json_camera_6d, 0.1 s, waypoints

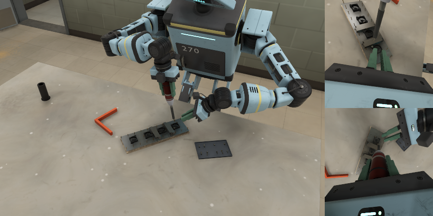R 26 -65 1171, 17 80 57, 87 15 -47, 37. L 101 43 1260, -73 41 55, 21 -63 75, 11. Base. Camera 921, 0 -77 -64
{"right": {"position": [0.026, -0.065, 1.171], "rotation": [0.465, -0.577, 0.671, 0.868, 0.149, -0.473], "gripper": 0.037}, "left": {"position": [0.101, 0.043, 1.260], "rotation": [-0.653, -0.658, -0.375, 0.208, -0.632, 0.746], "gripper": 0.011}, "base": [0.000, 0.000, 0.000]}

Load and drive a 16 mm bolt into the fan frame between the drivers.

{"right": {"position": [-0.006, -0.033, 1.150], "rotation": [0.414, -0.578, 0.703, 0.910, 0.244, -0.335], "gripper": 0.027}, "left": {"position": [0.055, 0.071, 1.256], "rotation": [-0.663, -0.632, -0.400, 0.147, -0.634, 0.759], "gripper": 0.011}, "base": [0.000, 0.000, 0.000]}
